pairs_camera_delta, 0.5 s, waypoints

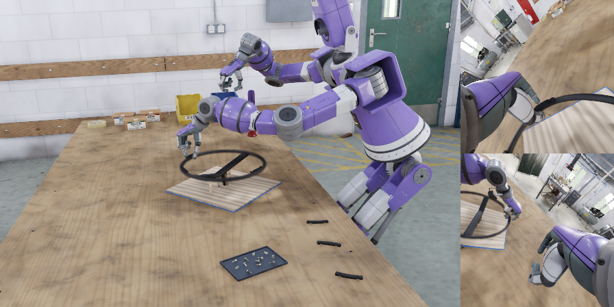R 4 -254 1883, 3 95 32, -91 16 -39, 13, tips 18 27 107, 17 67 108, 6 43 74, -10 40 66. L -150 4 1698, 0 97 26, 83 15 -53, 12, tips 14 -28 124, 15 -66 126, 6 -44 72, -11 -41 65. Base. Camera 646, -4 -95 -32

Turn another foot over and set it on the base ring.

R: position x=+0 y=+0 z=+0 rotation rx=-0.2 ry=-0.2 rz=-0.1 grip=+1 thumb thumb_x=-1 thumb_y=+0 thumb_z=+0 index index_x=+0 index_y=+0 index_z=+0 middle middle_x=+0 middle_y=+0 middle_z=+0 ring ring_x=+0 ring_y=+0 ring_z=+0 | L: position x=+0 y=-11 z=-5 rotation rx=-0.1 ry=-0.2 rz=+0.2 grip=+1 thumb thumb_x=+0 thumb_y=-1 thumb_z=+0 index index_x=+0 index_y=+0 index_z=+0 middle middle_x=+0 middle_y=+0 middle_z=+2 ring ring_x=+1 ring_y=+0 ring_z=+1 | base forward=+0 left=+0 turn_left=+0.0
